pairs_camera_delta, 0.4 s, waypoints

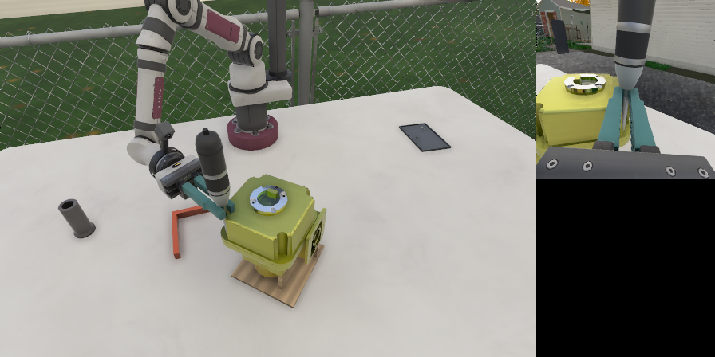R -73 49 493, 73 46 -51, -69 50 -53, 10. Camera 561, -4 -76 -65

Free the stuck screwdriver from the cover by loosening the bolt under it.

position x=-1 y=-1 z=-1 rotation rx=-1.0 ry=-10.6 rz=-8.8 grip=-9
